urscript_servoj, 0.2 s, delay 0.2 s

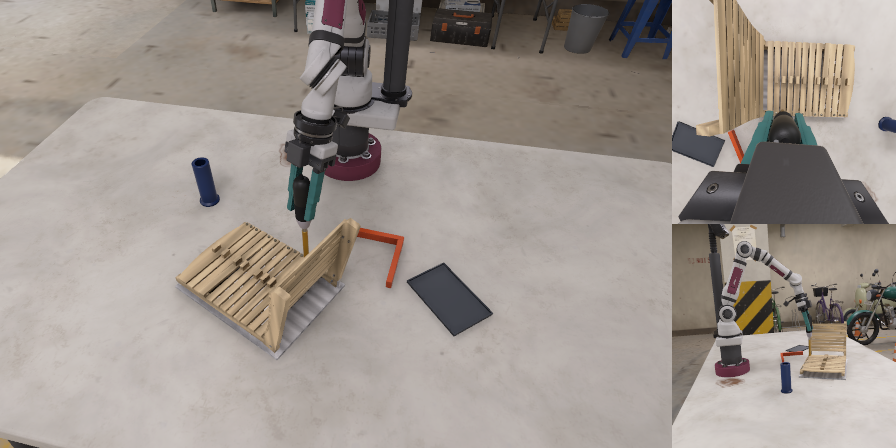R joints -4 14 114 -25 45 29, 401 -8 190, 24 -13 -96, -46 -89 1, 31. Camera 993 191 765, -69 -16 -70, -22 98 -1
servoj([-0.0702, 0.2501, 1.9879, -0.4384, 0.7863, 0.5148])
rq_move(156)

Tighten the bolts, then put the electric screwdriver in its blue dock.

servoj([-0.0765, 0.2357, 2.0095, -0.4407, 0.7794, 0.5274])
rq_move(255)
